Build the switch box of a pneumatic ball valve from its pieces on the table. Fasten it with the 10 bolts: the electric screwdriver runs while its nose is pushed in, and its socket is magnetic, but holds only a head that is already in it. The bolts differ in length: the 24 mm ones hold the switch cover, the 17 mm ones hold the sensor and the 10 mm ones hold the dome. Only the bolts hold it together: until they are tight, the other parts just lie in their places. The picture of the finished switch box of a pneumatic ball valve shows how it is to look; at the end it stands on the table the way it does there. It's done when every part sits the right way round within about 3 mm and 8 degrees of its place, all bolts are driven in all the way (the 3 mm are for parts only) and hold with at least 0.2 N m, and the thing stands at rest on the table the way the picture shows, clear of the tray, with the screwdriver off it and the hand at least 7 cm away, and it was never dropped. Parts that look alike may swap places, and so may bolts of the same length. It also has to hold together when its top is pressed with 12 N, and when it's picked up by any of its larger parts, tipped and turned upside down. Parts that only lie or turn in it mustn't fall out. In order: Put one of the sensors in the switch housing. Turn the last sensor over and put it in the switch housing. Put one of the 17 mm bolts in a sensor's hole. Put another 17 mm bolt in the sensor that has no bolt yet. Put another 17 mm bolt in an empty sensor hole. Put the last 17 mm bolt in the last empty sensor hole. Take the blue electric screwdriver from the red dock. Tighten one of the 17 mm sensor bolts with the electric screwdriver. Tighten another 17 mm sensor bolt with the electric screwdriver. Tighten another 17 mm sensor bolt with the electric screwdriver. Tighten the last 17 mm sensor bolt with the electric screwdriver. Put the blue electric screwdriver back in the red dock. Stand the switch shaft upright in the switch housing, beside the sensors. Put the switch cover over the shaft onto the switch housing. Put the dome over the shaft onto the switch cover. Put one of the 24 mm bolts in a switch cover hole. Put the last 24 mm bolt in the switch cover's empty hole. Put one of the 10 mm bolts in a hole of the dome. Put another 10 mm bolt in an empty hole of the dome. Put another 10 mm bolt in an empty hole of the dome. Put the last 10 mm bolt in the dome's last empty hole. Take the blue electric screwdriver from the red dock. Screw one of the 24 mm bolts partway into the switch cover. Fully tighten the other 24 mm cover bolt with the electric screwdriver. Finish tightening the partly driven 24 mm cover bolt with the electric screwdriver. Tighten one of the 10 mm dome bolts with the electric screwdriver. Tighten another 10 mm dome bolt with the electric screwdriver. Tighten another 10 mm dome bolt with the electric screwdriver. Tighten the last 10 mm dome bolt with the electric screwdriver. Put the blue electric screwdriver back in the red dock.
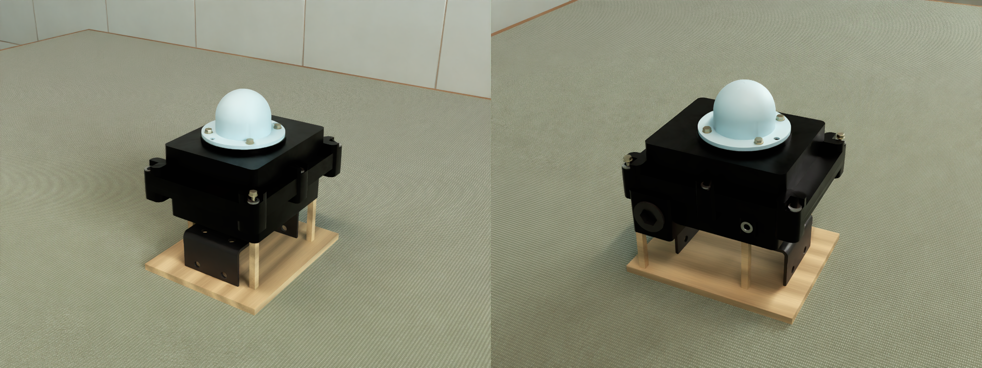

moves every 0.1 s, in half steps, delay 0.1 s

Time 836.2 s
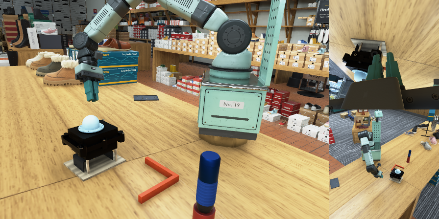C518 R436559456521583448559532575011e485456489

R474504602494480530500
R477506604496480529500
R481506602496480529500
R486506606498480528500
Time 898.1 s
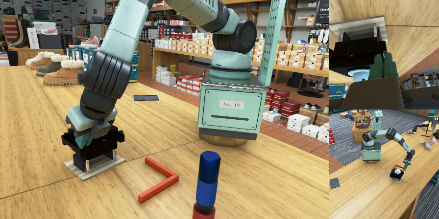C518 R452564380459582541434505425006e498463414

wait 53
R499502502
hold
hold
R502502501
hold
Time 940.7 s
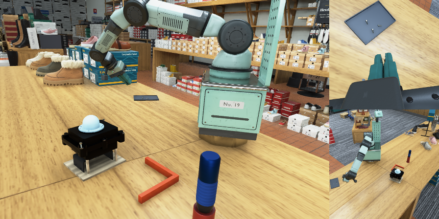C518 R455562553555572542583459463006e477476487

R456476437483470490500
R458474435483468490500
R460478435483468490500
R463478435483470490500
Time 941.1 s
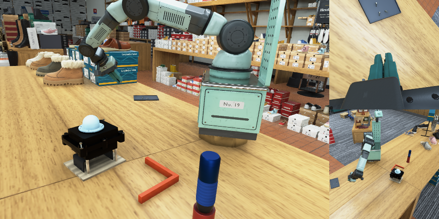C518 R446557540550574544585449489006e477471480

R464480430483470490500
R465480431483468490500
R469482434483468490500
R471484430483468490500
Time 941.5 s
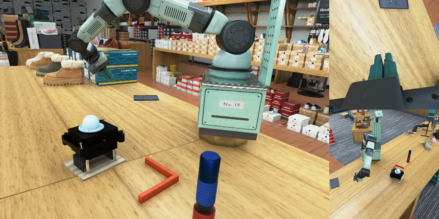C518 R438552525545576546581443515006e477467473

R473484431484468488500
R475486428484468488500
R478486428485468490500
R479486429485468490500
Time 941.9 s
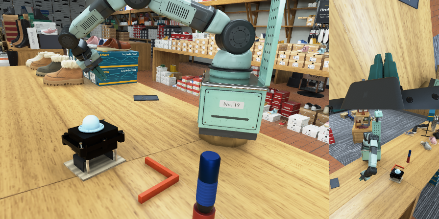C518 R433549510540579547569440541006e478464467

R482486428486468488500
R482488428486468488500
R484490430486468488500
R486490426486468488500
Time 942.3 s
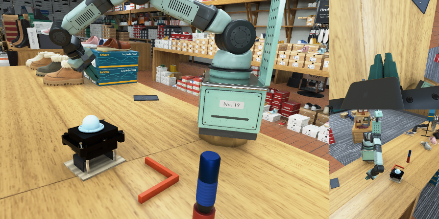C518 R429546495536580548552440561006e480462461

R490490424486468488500
R492492425486468488500
R495494428486468488500
R496494426486466488500
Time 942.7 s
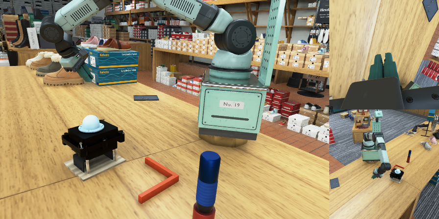C518 R427544479532582548530443577006e481460455

R498494430488468486500
R501494427488466486500
R502496428489468487500
R502496428489466487500
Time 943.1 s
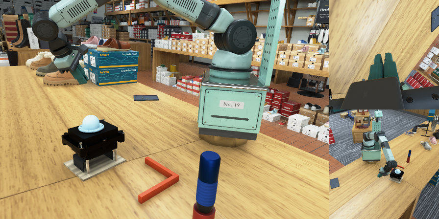C518 R427543464528583548504449586006e482459450

R504498429489466487500
R507498429489468487500
R509498428489468487500e507500480
R512500428489466487500
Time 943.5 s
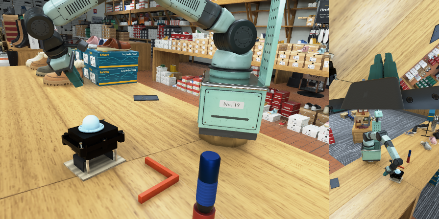C518 R428543450524584548481456588006e484459444

R514500429490466486500
R515502430492466487500
R517504431492466487500
R520504431490466486500
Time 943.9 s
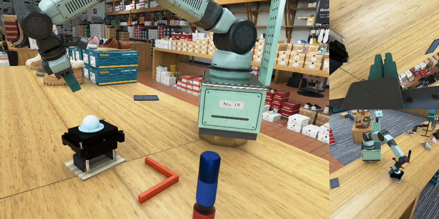C518 R431543433520586548453466581006e486459439

R520504433490466486500
R523506433492466487500
R524508436492466487500
R526508435492466487500
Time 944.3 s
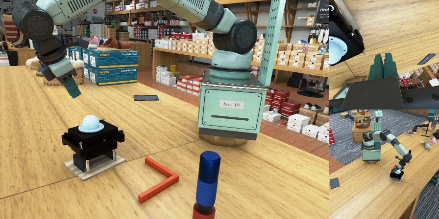C518 R436544419517587547431476568006e488460433

R528508436492466487500
R532512437494466488500
R534514438495466487500
R534516438495466487500
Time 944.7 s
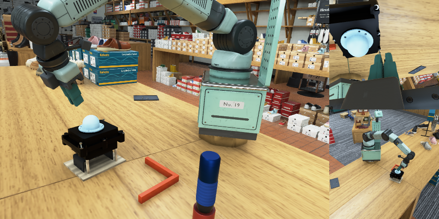C518 R442546405513588547414487549006e490461427

R532520442494468488500
R531524446494470488500
R528528456495474489500
R522530466499480492500
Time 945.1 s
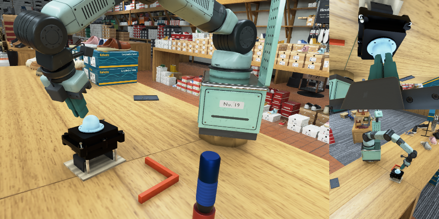C518 R449551394511588546404497528006e492463422

R512528479499488494500
R505526489
R500518497
R500514500
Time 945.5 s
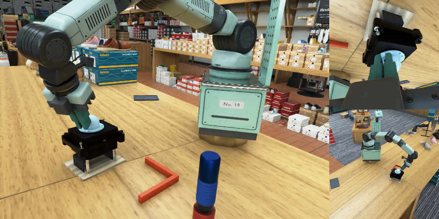C518 R451556390510588546402500521006e493468418

R500508500
hold
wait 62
R500502503
R500504503501498498500
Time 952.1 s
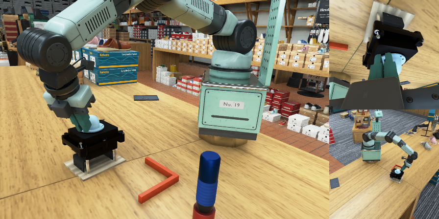C518 R451558390510588546402500521006e492469418

R501504506503500495500
R501506508505500493500
R500508510505500493500
R500508510505500493500
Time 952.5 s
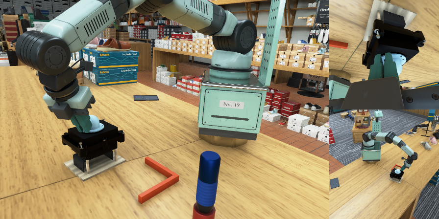C518 R451559391513587548402503521006e492470418

R500508507503500495500
R499508504502500497500
R500508503
R502506501
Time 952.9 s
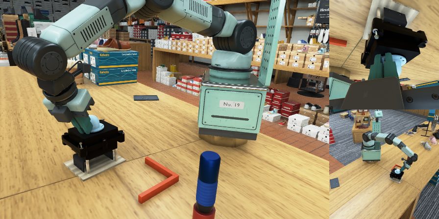C518 R451560392516585550402506521006e491474417

R500504500
hold
R500502500
R500502500
